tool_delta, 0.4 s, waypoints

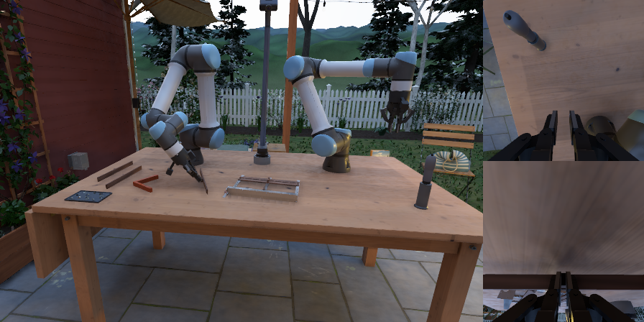R -199 427 1179, 56 82 13, -24 1 97, 7. L 659 180 1158, 1 100 1, -97 0 24, 18. Camera 470, 0 28 96, 100 -1 0

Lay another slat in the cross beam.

R450488488510515516494 L500500500
